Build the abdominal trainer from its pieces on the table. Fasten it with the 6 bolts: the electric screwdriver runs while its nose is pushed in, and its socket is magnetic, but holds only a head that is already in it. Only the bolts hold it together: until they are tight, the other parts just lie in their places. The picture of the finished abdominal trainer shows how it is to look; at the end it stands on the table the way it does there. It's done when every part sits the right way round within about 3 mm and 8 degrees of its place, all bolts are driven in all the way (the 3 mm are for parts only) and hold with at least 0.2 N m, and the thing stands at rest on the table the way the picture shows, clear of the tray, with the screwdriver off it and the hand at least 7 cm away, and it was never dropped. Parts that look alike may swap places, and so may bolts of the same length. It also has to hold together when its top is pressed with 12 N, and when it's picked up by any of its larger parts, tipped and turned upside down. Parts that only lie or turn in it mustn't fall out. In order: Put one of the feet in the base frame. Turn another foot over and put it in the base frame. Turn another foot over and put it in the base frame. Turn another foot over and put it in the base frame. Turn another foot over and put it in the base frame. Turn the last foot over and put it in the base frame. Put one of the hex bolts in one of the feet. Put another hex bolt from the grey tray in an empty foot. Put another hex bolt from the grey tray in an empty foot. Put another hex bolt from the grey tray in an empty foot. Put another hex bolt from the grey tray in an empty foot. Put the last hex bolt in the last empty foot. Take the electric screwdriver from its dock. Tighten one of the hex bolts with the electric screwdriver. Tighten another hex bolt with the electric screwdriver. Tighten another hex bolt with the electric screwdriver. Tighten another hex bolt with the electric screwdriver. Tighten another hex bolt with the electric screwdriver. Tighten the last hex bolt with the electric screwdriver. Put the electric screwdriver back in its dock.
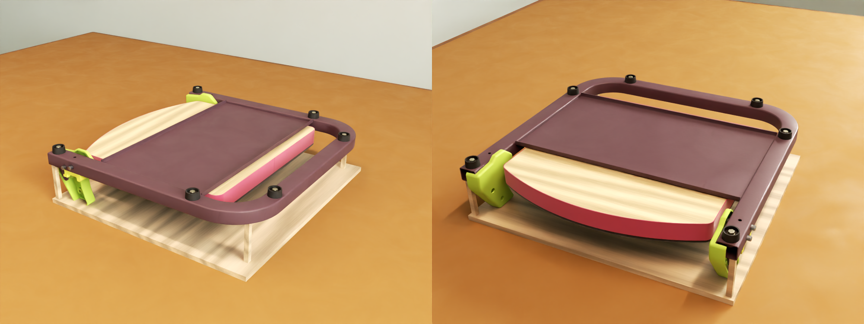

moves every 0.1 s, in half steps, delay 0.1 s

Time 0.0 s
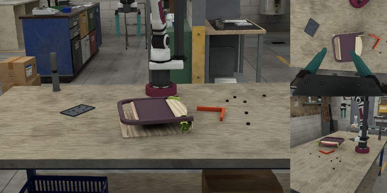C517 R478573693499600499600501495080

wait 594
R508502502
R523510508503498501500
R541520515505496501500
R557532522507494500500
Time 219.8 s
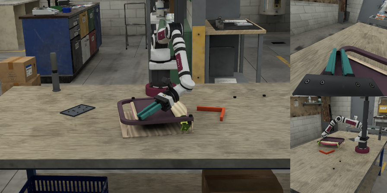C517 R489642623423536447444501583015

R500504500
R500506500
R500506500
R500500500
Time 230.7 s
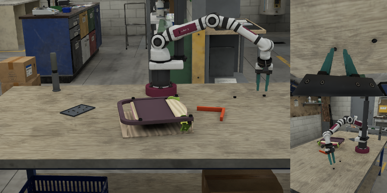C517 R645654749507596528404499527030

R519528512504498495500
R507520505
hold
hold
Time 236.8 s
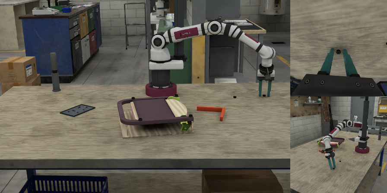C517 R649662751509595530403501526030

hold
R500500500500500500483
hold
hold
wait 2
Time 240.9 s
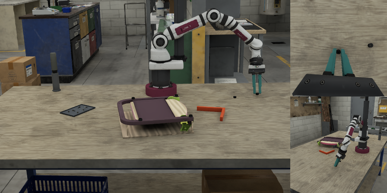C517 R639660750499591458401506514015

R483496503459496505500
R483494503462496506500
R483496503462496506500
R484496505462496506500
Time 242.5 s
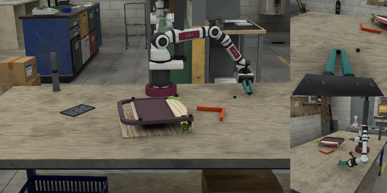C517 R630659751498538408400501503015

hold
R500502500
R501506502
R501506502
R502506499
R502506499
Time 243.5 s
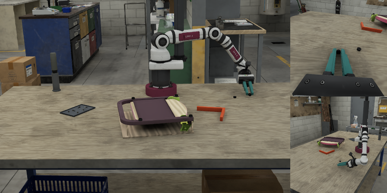C517 R630660751498538407400502503015

hold
hold
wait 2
R502500499500500500506
hold
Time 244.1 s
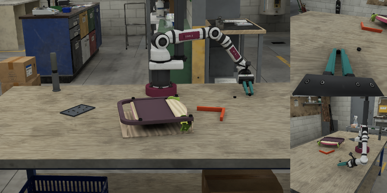C517 R630660751498538408400502503015

hold
hold
hold
hold
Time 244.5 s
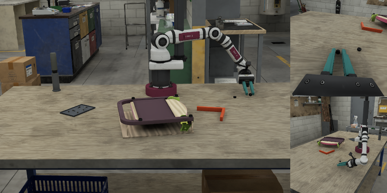C517 R631660751498538408400502503021

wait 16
R500500500500500500509
R500492500
R500482500
R500478500504500500500
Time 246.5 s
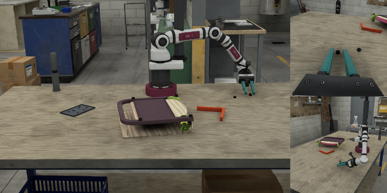C517 R631659751498538408400502503030

R502478499512500500500
R500482500521500500500
R499486498528502500500
R500492496532502500500
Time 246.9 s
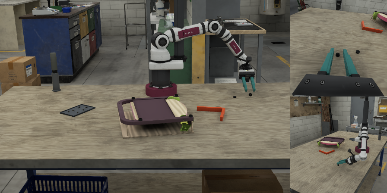C517 R631655751499548412400502503030

R501494495537500499500
R500496496538500498500
R499498498538500498500
R500500500539500500500
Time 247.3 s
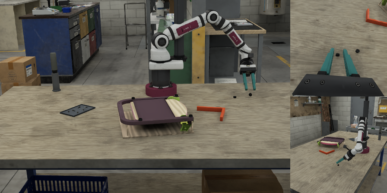C517 R631654751499569427400502503030

R500498500539502500500
R499498498538502498500
R499500498538500498500
R499502498538500498500
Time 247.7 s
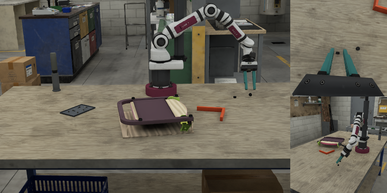C517 R631654751499586449400502504030

R499502498539500500500
R502502499539500500500
R502502499538500498500
R500500500538500498500
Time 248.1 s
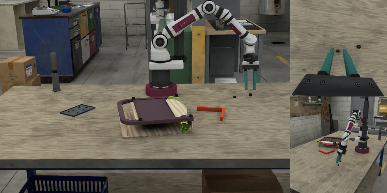C517 R631655752500597475400501504030

R500500500538500498500
R500502500538500498500
R500502500538500498500
R500502500538500498500
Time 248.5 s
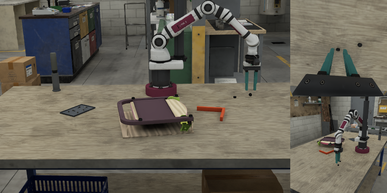C517 R631655752501600502400501505030

R500502500537500499500
R500504500534500499500
R500504500531500498500
R500506500527500498500
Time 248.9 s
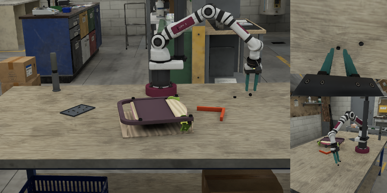C517 R631655753502596527400501505030

R500508500522500499500
R500514500518500499500
R498518501512500500500
R498512501
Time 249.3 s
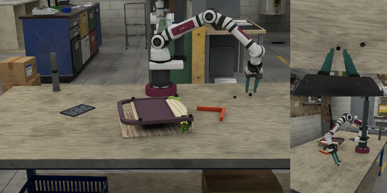C517 R631657753503591542400501505030

R500504500502500499500
hold
hold
hold
hold
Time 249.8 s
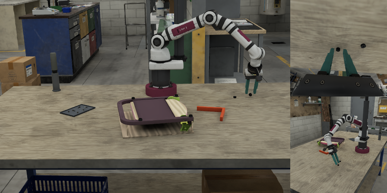C517 R631658753503590543400501505030

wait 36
R500502500
R502504499500502500500
R502508499500504500500
R502508499
R501508502501502502500
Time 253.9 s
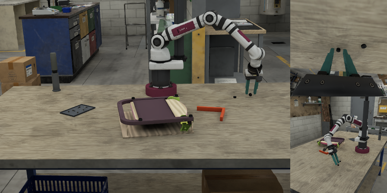C517 R631659753504590543400501507030

R501506502
R500508500500502500500
R502508499
R502508499
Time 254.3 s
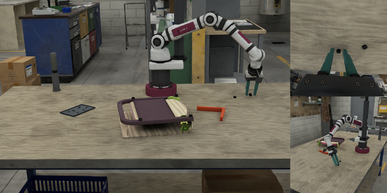C517 R631660753504590543400501508030

hold
R499502498
R499504498
R500504500
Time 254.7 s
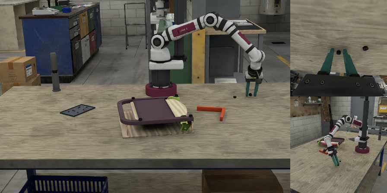C517 R631661753504590543400501508030

hold
R500500500
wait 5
R500500500500500500483
hold
hold
hold
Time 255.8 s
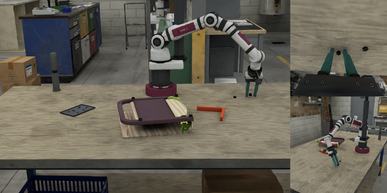C517 R631662753504590543400501508025

hold
R501500502500500500497
hold
R500500500
hold
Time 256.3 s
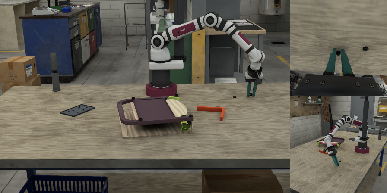C517 R631662753504590543400501508015

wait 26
R500498500
R502490499
R499480498498500501500
R489472493498502504500
R473466486495506507500
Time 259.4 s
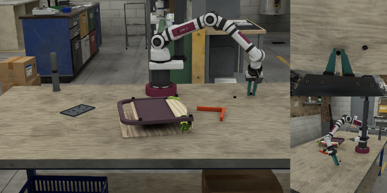C517 R631660753504590543400501508015

R448464475489510513500
R427468466483514519500
R411470459480518521500
R403474457479520524500
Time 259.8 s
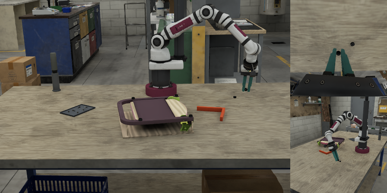C517 R622653748500593536401494515015

R398478455478520526500
R394480453478520526500
R393480451478520526500
R390480451479520528500
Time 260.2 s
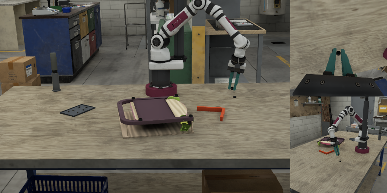C517 R601648739489597523407482532015

R389480453478520529500
R388480454477520527500
R390484451477520527500
R394484448477520527500
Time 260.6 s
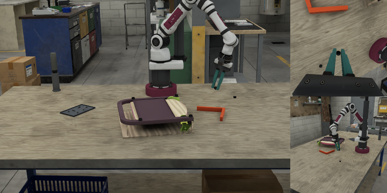C517 R578645729475596511417473549015

R395484450477520527500
R397482454477520527500
R398484455478520529500
R398486455477520527500
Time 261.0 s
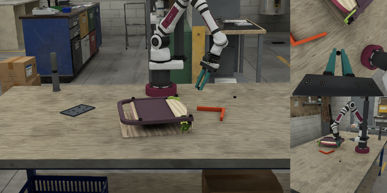C517 R556641719460591501431468565015

R393488456477520527500
R389488456477520527500
R389488456477520527500
R393488456477520527500
